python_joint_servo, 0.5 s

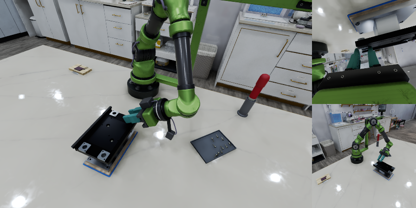R joints -49 33 -6 113 -66 97 128, 288 88 104, 3 -84 -55, 100 -1 7, 26. Camera 607 294 500, -70 -25 -67, -38 92 6
arm.servo_j([-0.852, 0.573, -0.101, 1.965, -1.157, 1.689, 2.235])
arm.gripper.move(0.026)

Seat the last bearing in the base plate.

arm.servo_j([-0.850, 0.572, -0.099, 1.970, -1.152, 1.677, 2.246])
arm.gripper.move(0.041)
